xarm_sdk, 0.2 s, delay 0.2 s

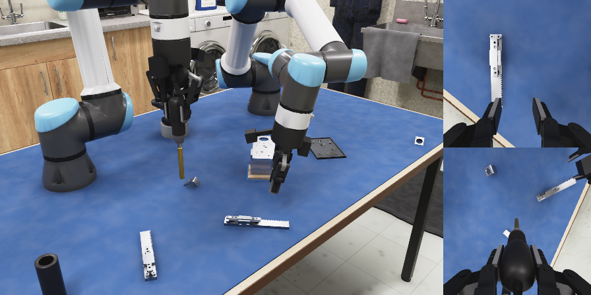R 459 -304 297, 1 1 -100, 97 26 1, 35. L 584 -118 104, -14 -13 -98, -67 74 0, 42. Camera 1119 -760 592, -68 59 -44, 66 75 -1
right.set_servo_cartesian([458.8, -303.9, 296.5, 179.4, -0.3, 104.9])
right.set_gripper_position(345)
left.set_servo_cartesian([583.5, -117.8, 104.0, 180.0, -10.9, -138.1])
left.set_gripper_position(418)

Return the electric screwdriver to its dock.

right.set_servo_cartesian([470.2, -397.1, 302.5, 179.3, 0.3, 96.4])
right.set_gripper_position(247)
left.set_servo_cartesian([590.7, -165.9, 82.9, 180.2, -0.5, -138.7])
